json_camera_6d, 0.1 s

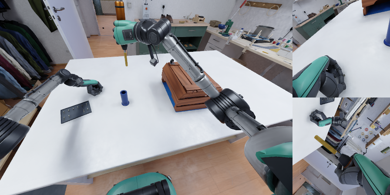R -105 -285 444, -24 -63 74, -96 26 -9, 0, tips 35 63 103, 20 37 68, 5 36 68, -9 32 64, -21 31 62. L -322 -24 665, 16 74 66, -47 64 -60, 0, tips 18 -39 106, 20 -52 108, 6 -43 70, -10 -40 62, -21 -39 56. Base. Head -14 37. Camera 1243, 4 -67 -74
{"right": {"position": [-0.105, -0.285, 0.444], "rotation": [0.138, 0.729, 0.671, -0.960, 0.265, -0.090], "gripper": 0.000, "thumb": [0.035, 0.063, 0.103], "index": [0.020, 0.037, 0.068], "middle": [0.005, 0.036, 0.068], "ring": [-0.009, 0.032, 0.064], "little": [-0.021, 0.031, 0.062]}, "left": {"position": [-0.322, -0.024, 0.665], "rotation": [0.866, 0.217, -0.451, -0.475, 0.640, -0.604], "gripper": 0.000, "thumb": [0.018, -0.039, 0.106], "index": [0.020, -0.052, 0.108], "middle": [0.006, -0.043, 0.070], "ring": [-0.010, -0.040, 0.062], "little": [-0.021, -0.039, 0.056]}, "base": [0.000, 0.000, 0.000], "head": [-0.240, 0.652]}

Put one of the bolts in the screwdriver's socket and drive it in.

{"right": {"position": [-0.105, -0.286, 0.443], "rotation": [0.139, 0.732, 0.667, -0.960, 0.265, -0.091], "gripper": 0.000, "thumb": [0.034, 0.065, 0.102], "index": [0.021, 0.045, 0.055], "middle": [0.005, 0.046, 0.059], "ring": [-0.010, 0.043, 0.052], "little": [-0.022, 0.041, 0.048]}, "left": {"position": [-0.322, -0.023, 0.665], "rotation": [0.866, 0.217, -0.451, -0.475, 0.640, -0.604], "gripper": 0.000, "thumb": [0.019, -0.042, 0.105], "index": [0.019, -0.048, 0.106], "middle": [0.006, -0.043, 0.067], "ring": [-0.010, -0.040, 0.059], "little": [-0.020, -0.039, 0.055]}, "base": [0.000, 0.000, 0.000], "head": [-0.239, 0.651]}
